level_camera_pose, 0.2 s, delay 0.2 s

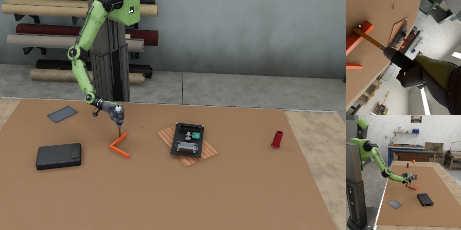R -226 1022 1289, 33 5 -94, 94 4 33, 0, tips 35 64 102, 20 38 67, 5 37 66, -10 36 60. Base. Camera 1953, 3 60 80, 100 -4 0
R444756572533505406594504533000t500500500i500500500m500500500r500500500 B500500500

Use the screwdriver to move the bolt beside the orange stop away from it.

R443756572533505406594504533000t500501500i501506492m500510494r500509494
